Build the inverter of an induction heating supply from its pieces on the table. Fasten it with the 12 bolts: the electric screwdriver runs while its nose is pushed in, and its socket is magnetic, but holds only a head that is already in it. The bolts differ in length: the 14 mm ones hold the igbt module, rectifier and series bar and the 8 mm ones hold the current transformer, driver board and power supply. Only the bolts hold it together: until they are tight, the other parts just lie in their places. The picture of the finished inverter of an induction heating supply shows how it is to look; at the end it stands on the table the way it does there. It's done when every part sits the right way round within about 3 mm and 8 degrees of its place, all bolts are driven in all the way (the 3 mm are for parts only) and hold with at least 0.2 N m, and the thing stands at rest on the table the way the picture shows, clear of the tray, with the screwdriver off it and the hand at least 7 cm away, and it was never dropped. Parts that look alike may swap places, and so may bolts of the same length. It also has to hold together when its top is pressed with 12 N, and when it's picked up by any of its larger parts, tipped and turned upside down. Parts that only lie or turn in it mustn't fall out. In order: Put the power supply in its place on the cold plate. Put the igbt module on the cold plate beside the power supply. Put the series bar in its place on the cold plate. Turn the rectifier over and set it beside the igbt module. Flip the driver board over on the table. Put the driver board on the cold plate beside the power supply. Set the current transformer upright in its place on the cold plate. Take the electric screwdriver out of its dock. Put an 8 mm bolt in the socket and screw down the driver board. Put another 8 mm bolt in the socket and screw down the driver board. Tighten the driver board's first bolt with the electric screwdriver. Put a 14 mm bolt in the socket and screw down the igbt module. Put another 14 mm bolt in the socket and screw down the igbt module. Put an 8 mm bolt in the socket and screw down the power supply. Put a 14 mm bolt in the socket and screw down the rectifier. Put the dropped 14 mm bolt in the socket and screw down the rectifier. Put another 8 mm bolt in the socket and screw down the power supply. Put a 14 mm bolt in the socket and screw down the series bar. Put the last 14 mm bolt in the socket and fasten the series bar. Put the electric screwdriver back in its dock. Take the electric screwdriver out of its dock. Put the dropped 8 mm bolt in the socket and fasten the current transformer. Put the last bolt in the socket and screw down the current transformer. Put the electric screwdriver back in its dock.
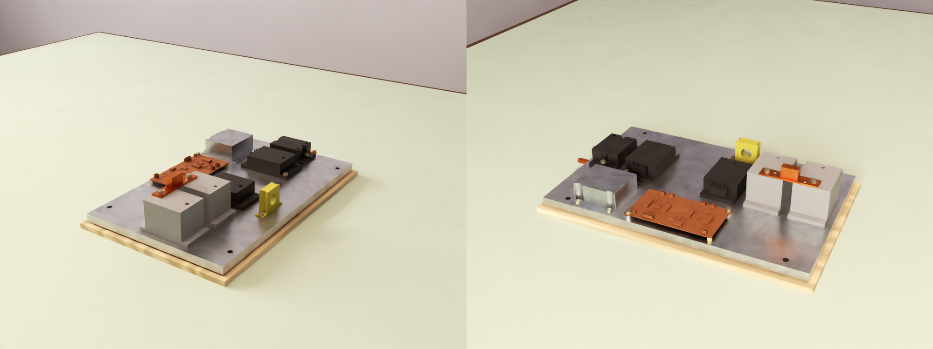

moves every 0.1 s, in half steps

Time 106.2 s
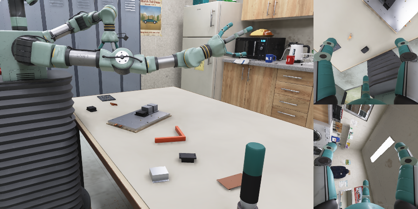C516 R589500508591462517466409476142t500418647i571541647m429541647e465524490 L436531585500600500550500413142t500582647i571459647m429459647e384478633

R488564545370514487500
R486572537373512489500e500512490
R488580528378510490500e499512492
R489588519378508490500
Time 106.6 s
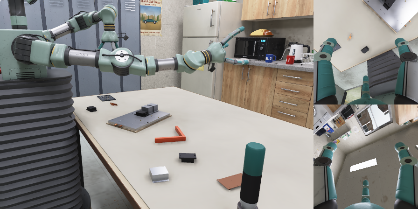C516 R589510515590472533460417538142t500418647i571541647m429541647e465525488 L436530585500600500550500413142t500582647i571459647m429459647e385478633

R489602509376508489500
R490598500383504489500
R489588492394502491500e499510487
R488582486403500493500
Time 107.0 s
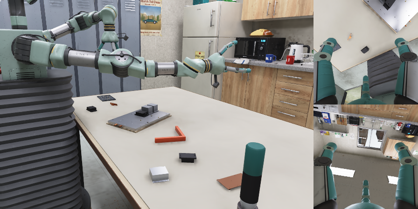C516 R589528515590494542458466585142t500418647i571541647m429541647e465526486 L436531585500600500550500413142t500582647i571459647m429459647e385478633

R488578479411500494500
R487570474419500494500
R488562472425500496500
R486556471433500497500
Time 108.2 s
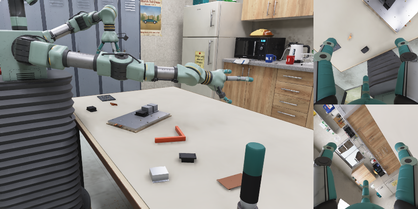C516 R588551506590523536457540581142t500418647i571541647m429541647e464528481 L436531585500600500550500413142t500582647i571459647m429459647e384478633

R488494499
hold
hold
hold
hold
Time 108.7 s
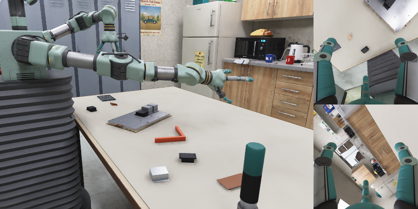C516 R588551505590523536457539581142t500418647i571541647m429541647e464528481 L436531585500600500550500413142t500582647i571459647m429459647e384478633

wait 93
Rt500504500i496498500m503498500
R486494500494496501500t500512500i490494500m510494500
R480496498490492503500t500512500i490494500m510494500
R470498498481484509500t500510499i491495499m509495499
R460500498475478514500t500506500i491495500m509495500
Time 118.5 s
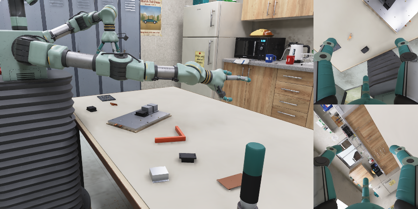C516 R587551505589526538454542578122t500431647i559534647m440534647e464528477 L436531585500600500550500413142t500582647i571459647m429459647e384478633

R446500501471470521500t500505500i490494500m510494500
R435500506468464524500t500505500i490494500m510494500
R422500511468460529500t500506500i490494500m510494500
R410498517468460531500t500507500i491495500m509495500
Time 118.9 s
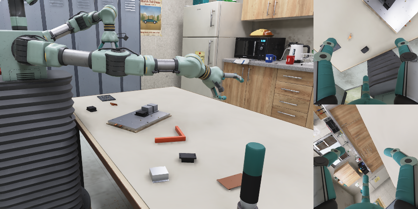C516 R579552506577543547436547561099t500438647i548527647m452527647e463523468 L436531585500600500550500413142t500582647i571459647m429459647e384478633

R399498519471462534500t500508500i496498500m504498500
R389500520472464537500t500509500i497498500m504498500
R381502517470466535500t500509500i498499500m502499500
R376502516469468537500t500505500i488493499m512493499
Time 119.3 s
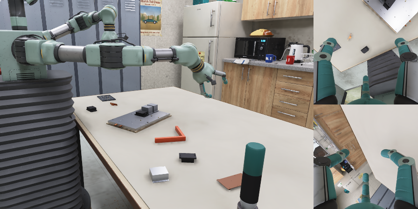C516 R565553509559561552420543541085t500447647i543525647m457525647e461516458 L436531585500600500550500413142t500582647i571459647m429459647e384478633

R373504511469470534500t500517497i473485493m526485493
R371504507469474534500t500501500i502501500m498501500
R369504499468476531500i510506501
R370504494469480530500
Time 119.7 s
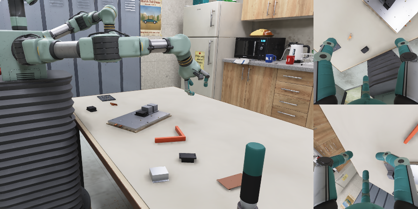C516 R542555510536581547407531519069t500455646i535520646m465520646e458509450 L436531585500600500550500413142t500582647i571459647m429459647e384478633

R370504490469482527500
R373506486467484526500m498501500
R373504482468484524500
R373504479467486523500
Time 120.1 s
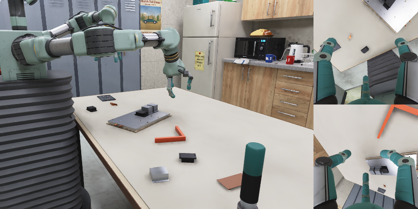C516 R522557507520592534402519506080t500452647i541524646m459524647e454505443 L436531585500600500550500413142t500582647i571459647m429459647e384478633

R372504474468488521500
R374504470467488519500
R375504466469490517500
R376504464468490514500e482480477
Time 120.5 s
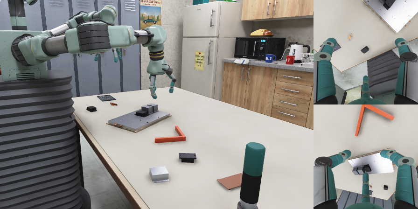C516 R502559502509598518400509498080t500452647i541524646m459524647e450502438 L436531585500600500550500413142t500582647i571459647m429459647e384478633

R386502467471492514500
R399500470475494512500
R423500478479494509500
R443500484485496507500
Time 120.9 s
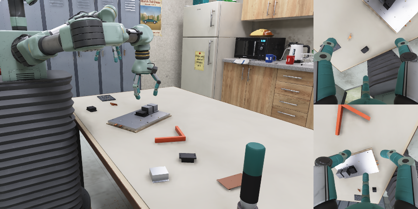C516 R485560496502600504400503493080t500452647i541524646m459524647e447500434 L436531585500600500550500413142t500582647i571459647m429459647e384478633

hold
R482498497
hold
hold
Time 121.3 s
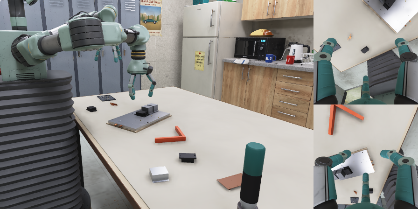C516 R481560495500600501400500492080t500452647i541524646m459524647e447500433 L436531585500600500550500413142t500582647i571459647m429459647e384478633

hold
hold
R497496500
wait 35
B500499500
B500493500
B501483500
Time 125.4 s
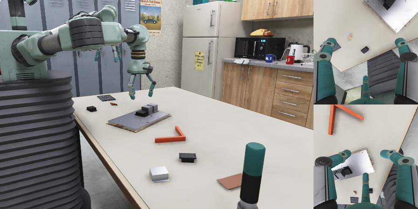C516 R482560495500600500400500492080t500452647i541524646m459524647e447500432 L436531585500600500550500413142t500582647i571459647m429459647e385478632

B502473500
B502464500
B502456500
B502449499
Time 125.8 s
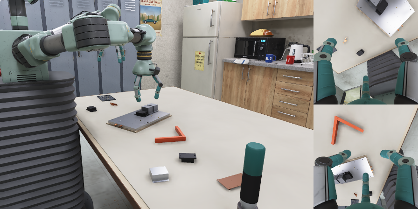C516 R490560483500600500400500492080t500452647i541524646m459524647e455500420 L444531573500600500550500413142t500582647i571459647m429459647e393478620

B503444499
B503441500
B503439500
B503438500
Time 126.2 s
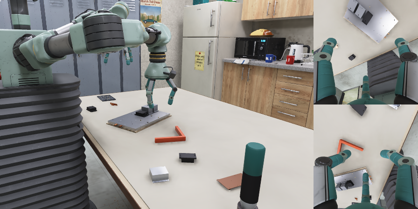C516 R503560461500600501400500492080t500452647i541524646m459524647e468500399 L458531551500600500550500413142t500582647i571459647m429459647e406478599

B503439499
B503442499
B503447500
B502453500
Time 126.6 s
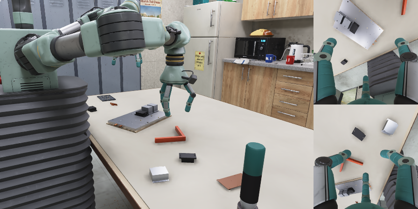C516 R517560440500600501400500492080t500452647i541524646m459524647e481499379 L471531530500600500550500413142t500582647i571459647m429459647e419478579

B502461500
B502470500
B501479500
B500489500
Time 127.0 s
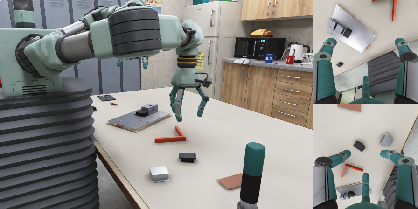C516 R524560429500600501400500492080t500452647i541524646m459524647e489499368 L479531519500600500550500413142t500582647i571459647m429459647e427478568

hold
hold
hold
hold
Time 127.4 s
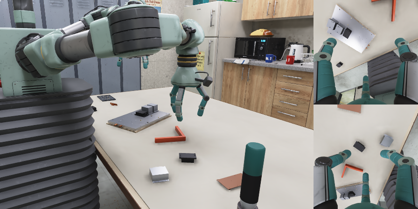C516 R524560429500600500400501492080t500452647i541524646m459524647e489499367 L478531519500600500550500413142t500582647i571459647m429459647e427478567

hold
hold
hold
hold
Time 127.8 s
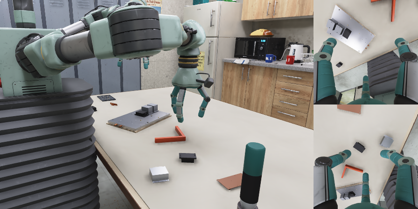C516 R524560428500600501400500492080t500452647i541524646m459524647e489500367 L479531518500600500550500413142t500582647i571459647m429459647e427478566

hold
hold
hold
hold
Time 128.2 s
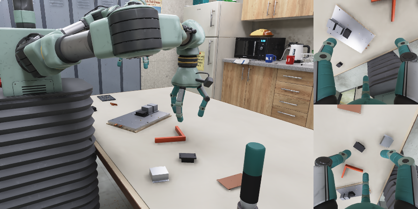C516 R524560429500600501400500492080t500452647i541524646m459524647e489500367 L479531519500600500550500413142t500582647i571459647m429459647e427478566

hold
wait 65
Rt500503500i498499500m502499500
R494500498t500505500i496497500m504498500 L493500507
R491506496500498500500t500505500m504498500 L485504514
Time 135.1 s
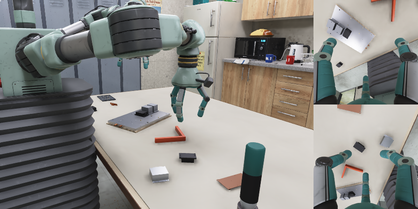C516 R524560429500600501400500492076t500454647i540523646m460523647e489500367 L479531519500600500550500413142t500582647i571459647m429459647e427478567

R484514489t500505500i496497500m504498500 L475510529
R477522484500496500500t500505500i496498500m504497500 L465514544
R470534477498494499500t500503500 L453522560
R462544471498492499500t500512497i485492496m515491496 L443528575
